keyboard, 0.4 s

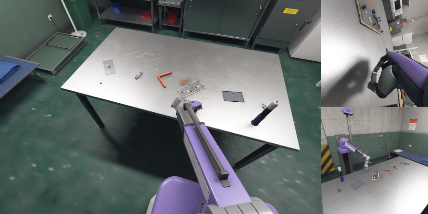R 252 886 570, 44 86 -26, 57 -5 82, 0, tips 18 35 104, 19 60 105, 6 34 78, -8 29 71, -17 31 63. Base. Head 17 55. Camera 894, 0 82 57, 100 0 0

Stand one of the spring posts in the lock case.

> d2 r1 k6 q10 l10 thumb -1 -1 1
